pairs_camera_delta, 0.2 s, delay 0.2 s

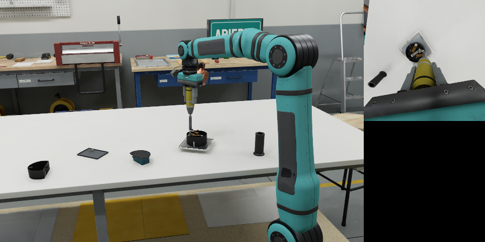R 38 -95 1521, 2 95 32, -76 -19 62, 36. Camera 607, -2 -95 -32

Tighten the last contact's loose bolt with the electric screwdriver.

position x=+1 y=-2 z=+0 grip=-10
